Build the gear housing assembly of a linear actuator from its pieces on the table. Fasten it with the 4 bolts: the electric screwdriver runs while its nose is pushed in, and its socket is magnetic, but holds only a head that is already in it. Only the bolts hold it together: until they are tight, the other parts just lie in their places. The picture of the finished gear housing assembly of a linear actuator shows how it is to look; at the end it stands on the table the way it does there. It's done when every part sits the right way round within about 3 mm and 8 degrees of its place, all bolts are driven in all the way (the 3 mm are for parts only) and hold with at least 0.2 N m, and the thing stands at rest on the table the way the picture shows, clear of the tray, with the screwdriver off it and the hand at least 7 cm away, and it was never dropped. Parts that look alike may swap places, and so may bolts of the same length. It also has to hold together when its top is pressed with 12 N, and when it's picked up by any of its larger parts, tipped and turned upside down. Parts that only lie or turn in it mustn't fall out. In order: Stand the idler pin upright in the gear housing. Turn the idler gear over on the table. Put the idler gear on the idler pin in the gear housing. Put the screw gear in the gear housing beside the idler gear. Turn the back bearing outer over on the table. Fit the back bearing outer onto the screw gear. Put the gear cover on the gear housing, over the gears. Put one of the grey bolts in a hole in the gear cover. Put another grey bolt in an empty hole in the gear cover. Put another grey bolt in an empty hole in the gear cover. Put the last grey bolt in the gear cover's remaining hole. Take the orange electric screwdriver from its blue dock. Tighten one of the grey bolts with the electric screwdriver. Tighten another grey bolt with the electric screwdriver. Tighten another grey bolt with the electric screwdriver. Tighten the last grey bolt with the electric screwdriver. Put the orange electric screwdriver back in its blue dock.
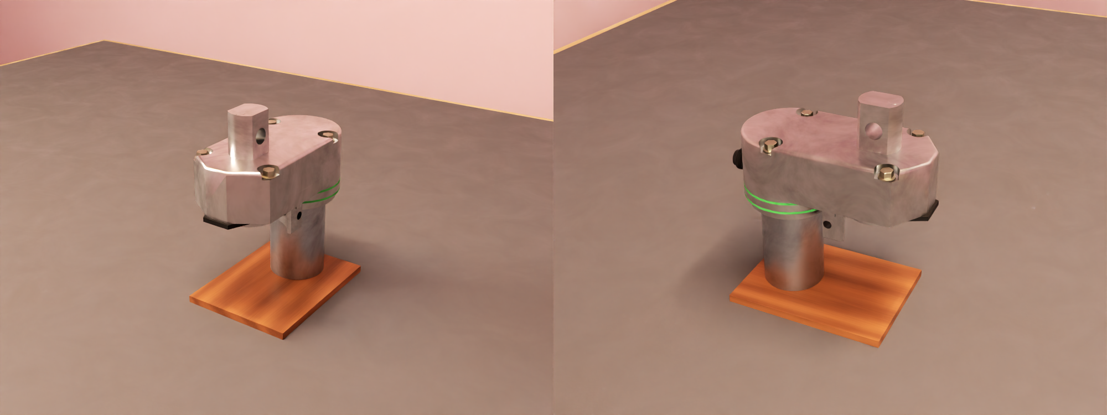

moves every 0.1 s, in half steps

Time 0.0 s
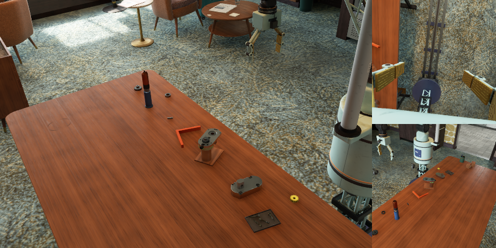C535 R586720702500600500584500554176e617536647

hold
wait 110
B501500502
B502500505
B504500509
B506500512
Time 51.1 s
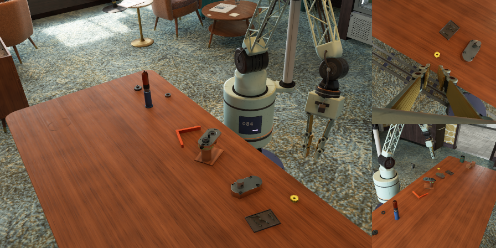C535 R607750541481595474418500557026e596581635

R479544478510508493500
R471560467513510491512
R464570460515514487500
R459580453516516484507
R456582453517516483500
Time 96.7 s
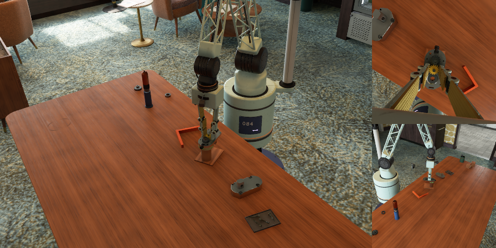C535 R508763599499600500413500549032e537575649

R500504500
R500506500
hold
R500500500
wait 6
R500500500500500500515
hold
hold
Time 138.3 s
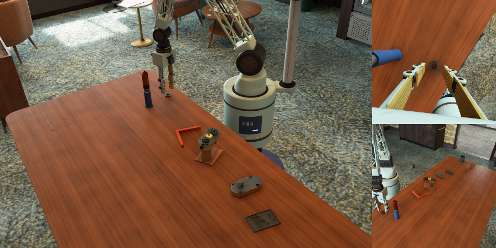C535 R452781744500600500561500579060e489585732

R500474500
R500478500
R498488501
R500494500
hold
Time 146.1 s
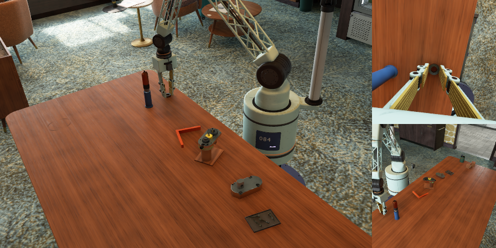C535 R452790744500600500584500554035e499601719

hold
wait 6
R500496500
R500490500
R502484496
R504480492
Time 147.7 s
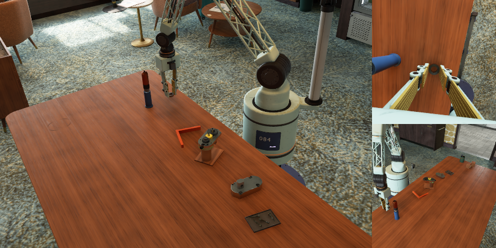C535 R458784735499600501584500554035e505594711

R529508455498500497500
R519514472
R510516483
R504514492
R500508497
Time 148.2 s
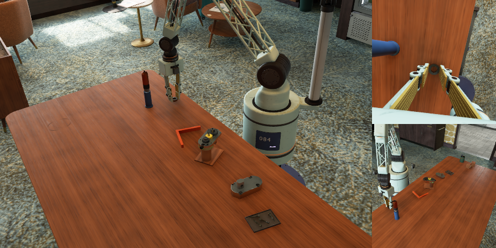C535 R462788727500600500584500554035e503594709

hold
hold
hold
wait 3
R500502500
R500504500
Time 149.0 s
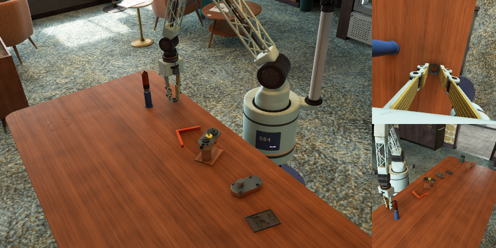C535 R462788727500600500584500554035e502595709

R500506500
R502506499501500502500
R502508499
R500508500
R500508500
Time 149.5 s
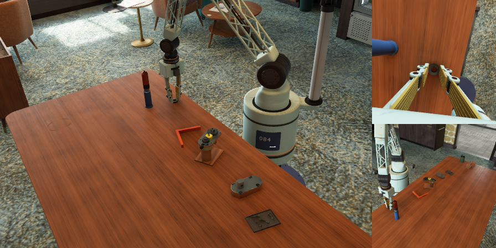C535 R463790727500600500584500554035e501596709

R500500500
hold
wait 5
R498500501500500500517
hold
hold
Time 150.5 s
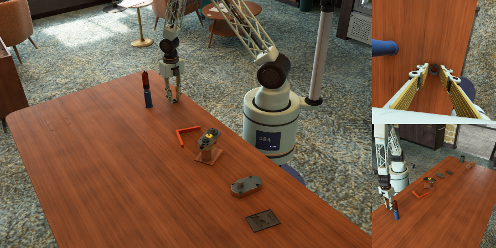C535 R462790727500600500584500554047e501596709

hold
hold
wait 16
R500496500
R500492500
R500484500
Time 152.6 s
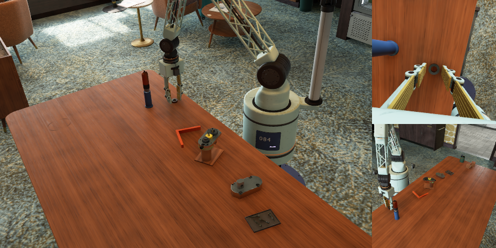C535 R462789727500600500584500554053e502595709

R500478500
R500466500
R500458500
R500454500
R500460500
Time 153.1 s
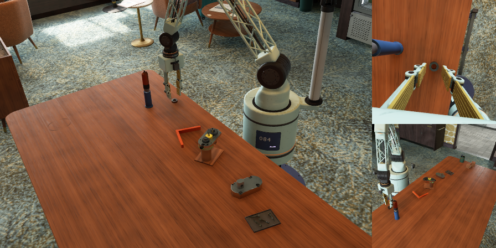C535 R462780727499600501584500554053e509589706

R500468500
R500478500
R498486501
hold
hold
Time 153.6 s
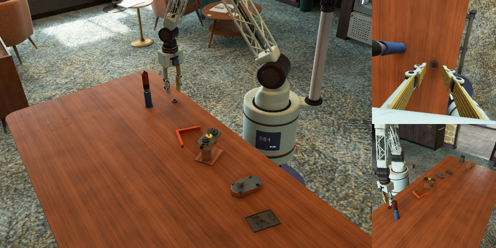C535 R462775727500600500584500554053e513586704

hold
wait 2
B503503499
B510510495
R500500497 B519520489
B528530484
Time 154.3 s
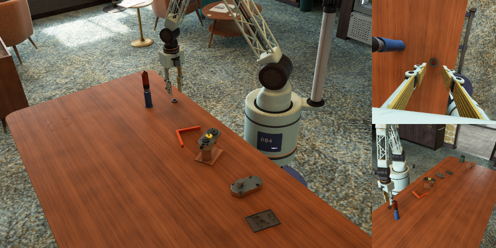C535 R466775725500600500585500552053e516587701

B536538480
B541544478
B543549476
B542550475
B540549476
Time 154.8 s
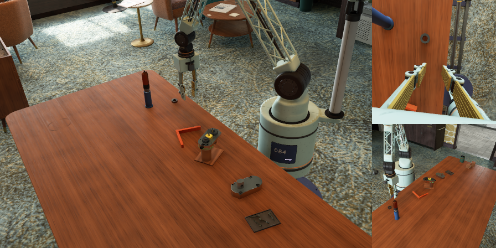C535 R487775709500600500589500545053e535587681

B536545478
B530538481
B522530485
B514519491
B506508496
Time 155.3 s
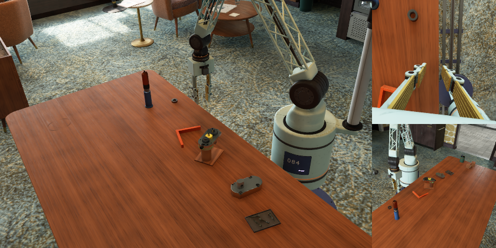C535 R504775697499600500592500540053e550586666

hold
hold
hold
hold
hold
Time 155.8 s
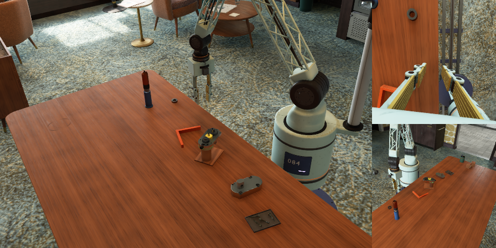C535 R503775697500600500592500540053e550587666

hold
hold
hold
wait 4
R495500503500502500500
R489500508500506500505
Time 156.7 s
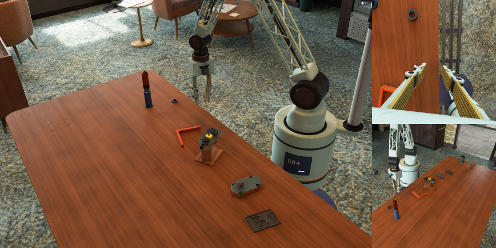C535 R503775697500600500592500539053e550587666

R479500515500514500500
R469500522500520500503
R457500533500526500500
R447500540500532500500
R443502543500536500500
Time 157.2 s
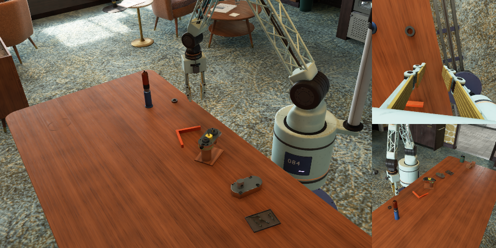C535 R493775705501600500599499517056e546590670

R440502543501536502503
R441502542501536502500
R440502540502536503500
R441506542502536503500
R441510542501536502500
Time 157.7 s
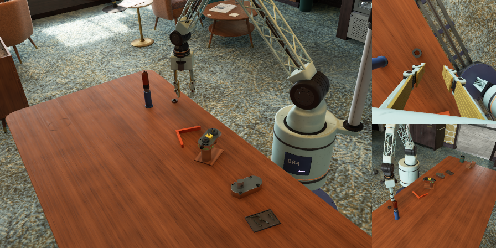C535 R478776716501600500599499484059e538598675

R440518543501536502500
R441526542502534503500
R448530537502530503500
R456528531502526503500
R467524523502520503500
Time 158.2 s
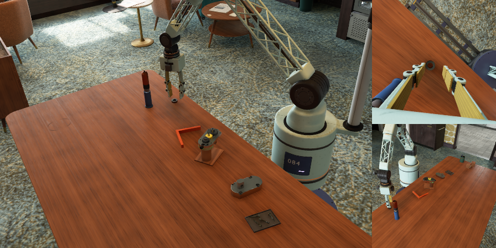C535 R464782726501600499590498457059e528608682

R479518515502512503500
R490510507502506503500
hold
hold
hold
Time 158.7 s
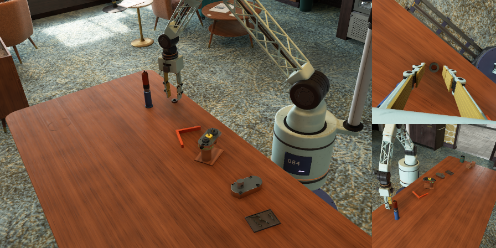C535 R462784727500600500588500453059e526611684

hold
hold
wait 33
R500500500498500501500
R500500500495500503500
R501500502487500507500
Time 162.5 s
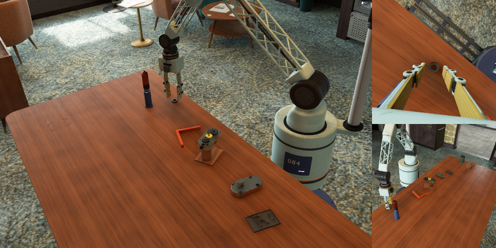C535 R462784727499600499589500453059e527610684

R501500502480500510500
R502500503475500513500
R502500503470500516503
R502500503466500517500
R501500504462500520500
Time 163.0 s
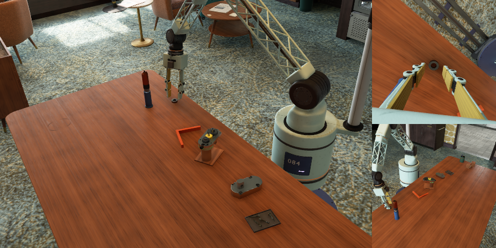C535 R463784727489597478589500453059e531613695

R500500503462500520500
R501500504463500521497
R500500503463500521500
R501500504463502521500
R502500506462502520500
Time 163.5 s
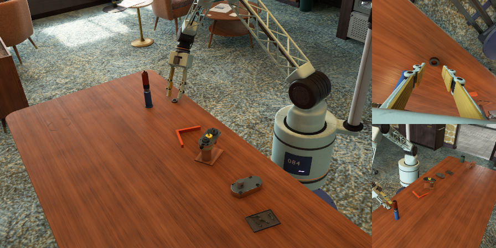C535 R463784728475584451589500454056e536623713

R503504505462500520500
R501508504463500521500
R502514503465500520496
R503516505467502519500
R502518506470502516500
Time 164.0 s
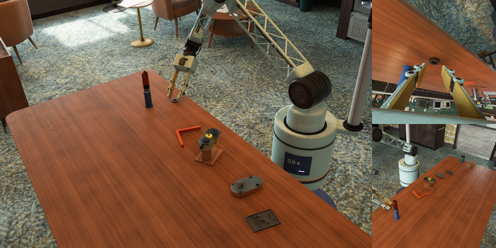C535 R464786729464562430589500454053e538641730

R501516504477502512500
R501512502484500509500
R503506500492500506500
R501504502
hold
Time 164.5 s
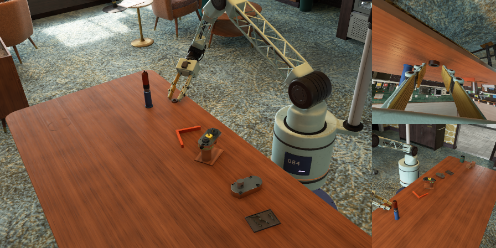C535 R464788729460551424589500454052e538651737

hold
hold
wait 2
R500502500
R500504500
R500506500
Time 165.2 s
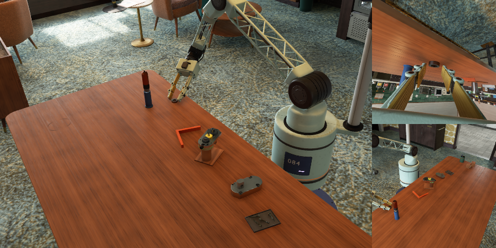C535 R464789729460551424588500453052e538651737

R500508500
R500508500
R500508500
R500508500
R500500500
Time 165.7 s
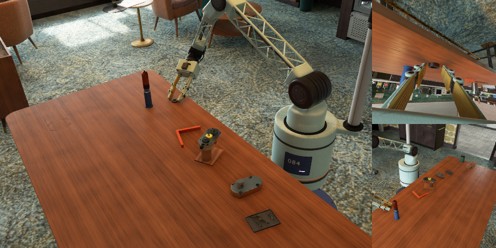C535 R464790729460550424588500453052e538652738

hold
R500500500500500500500
hold
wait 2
R500500500500500500460
R500500500500500500460
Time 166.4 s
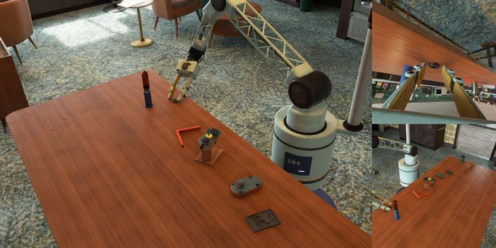C535 R464790729460550424588500453051e538652738

R500500500500500500460
R500500500500500500462
hold
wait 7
R500498500
R500494500502500499500
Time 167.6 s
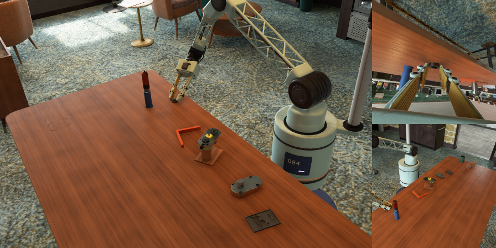C535 R464790729460550424588500453035e538652738

R499488498505500497500
R499486498513500493500
R499486496519500489500
R498486494527500486500
R497488492532498482500
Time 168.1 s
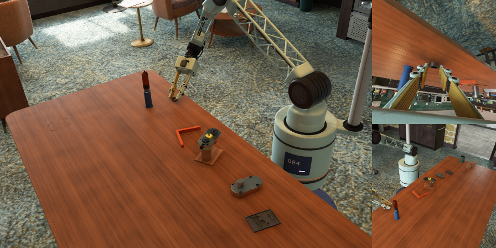C535 R464787729462561430588500453035e538642731

R495490493535498480500
R495492493537500479500
R497492492539500479500
R497494492539498479500
R495496493539498479500
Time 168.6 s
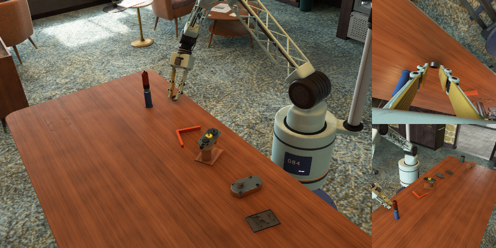C535 R463785727474584452588500453035e536624712

R495498493538500478500
R495496493539500479500
R497496492538500480500
R495498493538498480500
R497500492538498478500
